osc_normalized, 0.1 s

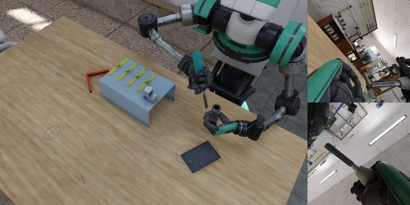R 576 27 332, 95 21 23, -27 92 30, 0, tips 15 52 120, 23 44 123, 5 36 118, -10 39 72, -22 37 69. L 548 67 196, -11 -97 22, -99 11 0, 0, tips 18 -38 106, 19 -52 108, 7 -44 68, -10 -41 61, -21 -40 55. Base. Camera 1146 260 1013, -50 -38 -78, -60 80 -1

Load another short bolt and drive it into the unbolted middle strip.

[0.014, 0.017, 0.005, -0.063, 0.047, -0.057, 1.00, 0.000, 0.000, 0.000, 0.000, 0.000, 0.000, 0.000, 0.000, 0.000, 0.000, 0.000, 0.000, 0.000, 0.000, 0.000, -0.006, -0.009, 0.018, 0.000, 0.000, 0.000, 1.00, 0.000, 0.000, 0.000, 0.000, 0.000, 0.000, 0.000, 0.000, 0.000, 0.000, 0.000, 0.000, 0.000, 0.000, 0.000, 0.000, 0.000, 0.000]
